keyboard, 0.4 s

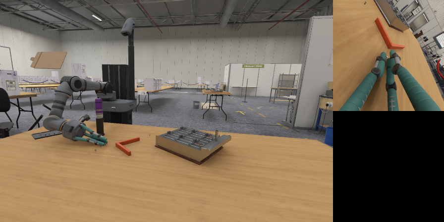R -305 307 745, 95 26 -19, 26 -96 -5, 14. Base. Camera 1086, 0 19 98, 100 -2 0

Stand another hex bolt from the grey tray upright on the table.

> a12 r13 w2 z20
